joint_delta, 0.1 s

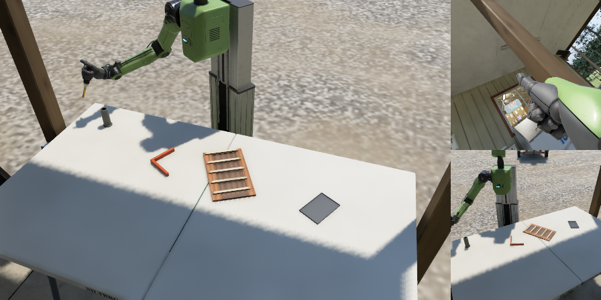R joints -4 39 81 41 108, 529 -321 278, 59 81 5, 68 -52 51, 0, tips 66 95 80, 22 34 63, 5 31 58, -11 29 55. Torso joints 763. Base. Camera 930 1399 1197, -44 -62 -65, -81 59 -1

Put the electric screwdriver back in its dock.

R467518605415533500t499501500i500503496m500505499r500503496 B500500500
